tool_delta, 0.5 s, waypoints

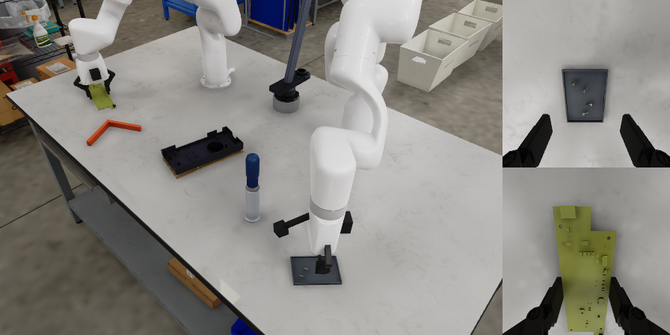R -594 790 1350, -5 100 8, 85 0 53, 61. L 156 744 555, 0 100 0, -2 0 100, 89. Camera 818, 0 66 75, 100 0 0

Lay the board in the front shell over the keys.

R489503454500499492488 L500500500
